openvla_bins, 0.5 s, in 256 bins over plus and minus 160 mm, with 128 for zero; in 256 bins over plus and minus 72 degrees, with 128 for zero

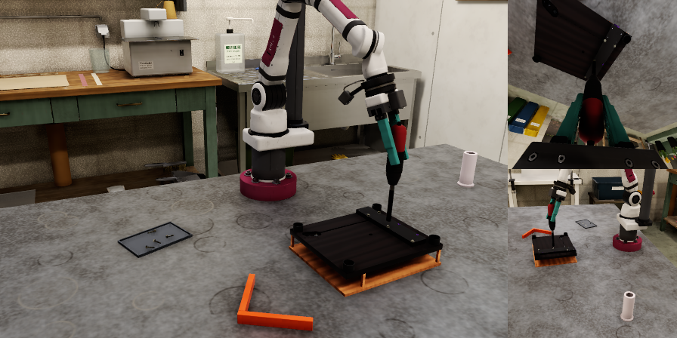R 305 -26 979, 29 96 7, 66 -25 70, 34. Camera 537, 0 -94 -34

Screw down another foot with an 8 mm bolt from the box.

128 131 129 128 128 128 0
